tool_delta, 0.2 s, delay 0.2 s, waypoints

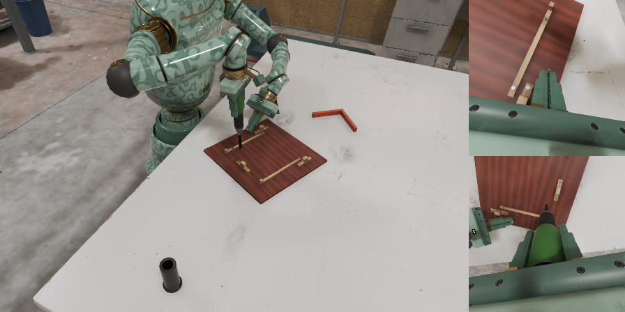R 12 573 836, 6 100 6, -44 8 -89, 36. L 62 768 992, -48 69 -54, -75 0 66, 2. Base. Camera 792, 0 68 74, 100 0 0

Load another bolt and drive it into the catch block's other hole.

R464455477529507500464 L514500484500513500498 B500500500
